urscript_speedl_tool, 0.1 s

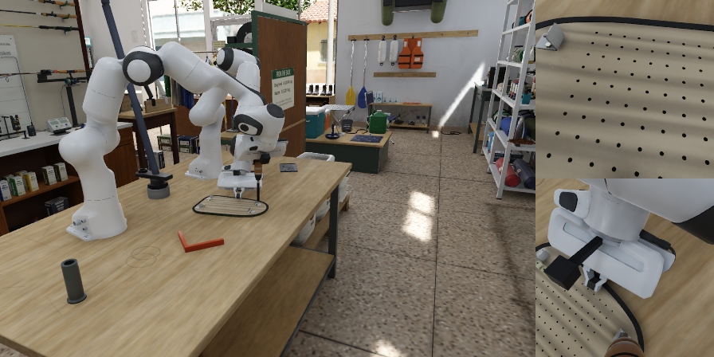R -47 406 1439, -25 81 54, 92 2 40, 33. L -141 580 1501, -8 69 -72, -99 0 11, 0. Camera 605, -1 32 95, 100 2 0

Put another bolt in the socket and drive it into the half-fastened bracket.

speedl(in_tool([0.002, -0.001, 0.010, 0.00, 0.00, 0.00]), a=5) # right
rq_move(182) # right
speedl(in_tool([0.000, 0.000, 0.000, 0.00, 0.00, 0.00]), a=5) # left
rq_move(254) # left
